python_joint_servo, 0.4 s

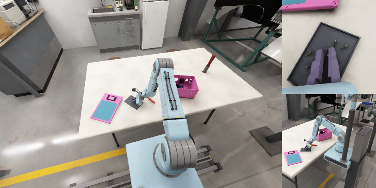R joints 11 69 7 102 73 53 -1, 581 92 779, 20 76 -62, 97 -25 0, 11. Torso joints 586. Base. Camera 14 166 1568, 61 -16 -78, -25 -97 0
arm.servo_j([0.198, 1.200, 0.118, 1.772, 1.268, 0.920, -0.015])
arm.gripper.move(0.011)
torso.move(0.586)
base.move(0.000, 0.000, 0.000)

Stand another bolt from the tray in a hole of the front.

arm.servo_j([0.198, 1.208, 0.116, 1.762, 1.255, 0.924, -0.012])
